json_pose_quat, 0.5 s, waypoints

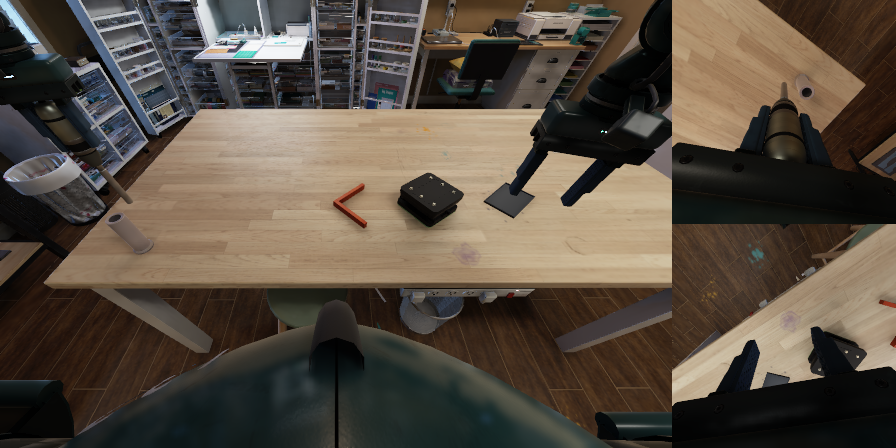R 390 -318 1041, 0 0 -100, 34 94 0, 62. L 493 456 1066, 0 0 -100, -34 94 0, 33. Base. Head 0 48. Camera 108 1 1279, 67 0 -74, 0 -100 0
{"right": {"position": [0.390, -0.318, 1.041], "rotation": [0.000, -0.174, -0.985, -0.002], "gripper": 0.062}, "left": {"position": [0.493, 0.456, 1.066], "rotation": [0.000, -0.174, 0.985, 0.000], "gripper": 0.033}, "base": [0.000, 0.000, 0.000], "head": [0.002, 0.839]}

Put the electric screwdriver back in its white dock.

{"right": {"position": [0.390, -0.319, 1.041]}, "left": {"position": [0.493, 0.455, 1.067], "gripper": 0.000}, "base": [0.000, 0.031, 0.000]}
